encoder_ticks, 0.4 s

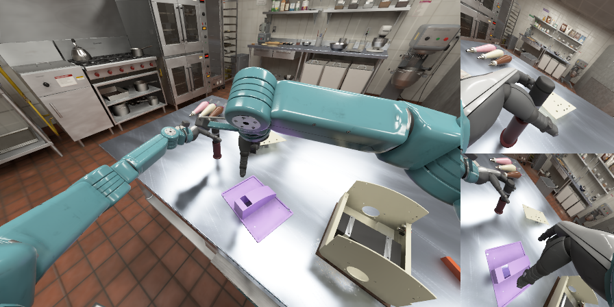R joints 108 2 -82 95 63 -101 94, 496 58 247, -4 0 -100, 99 -10 -4, 65, tips 15 -8 124, 15 102 125, 6 44 74. L joints 64 32 -43 49 119 -31 6, 749 234 144, 29 -90 -32, -95 -30 -1, 96, tips 15 10 124, 21 -104 125, 4 -104 125. Torso joints 232. Base. Head 16 41. Camera 181 23 534, 73 20 -65, 27 -96 0
3275,2075,1110,3132,2763,895,3112,65,15,-8,124,15,102,125,6,44,74,2778,2412,1558,2601,3402,1701,2111,96,15,10,124,21,-104,125,4,-104,125,232,0,0,2048,2226,2510

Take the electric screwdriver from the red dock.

3275,2076,1110,3132,2762,896,3112,65,15,-8,124,15,101,125,6,44,74,2789,2366,1541,2586,3373,1737,2129,83,15,2,124,21,-96,126,4,-97,125,232,0,0,2048,2225,2510
